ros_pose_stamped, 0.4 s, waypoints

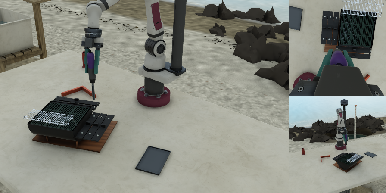R 362 -54 272, 25 12 -96, 42 -91 0, 29. Camera 1178 902 839, -68 -55 -49, -64 77 1
pose: {position: {x: 0.3620, y: -0.0536, z: 0.2718}, orientation: {x: -0.967, y: -0.215, z: -0.134, w: 0.031}}
gripper: {position: 0.0290}

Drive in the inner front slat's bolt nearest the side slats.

pose: {position: {x: 0.3595, y: -0.0548, z: 0.2467}, orientation: {x: -0.967, y: -0.215, z: -0.134, w: 0.031}}
gripper: {position: 0.0000}
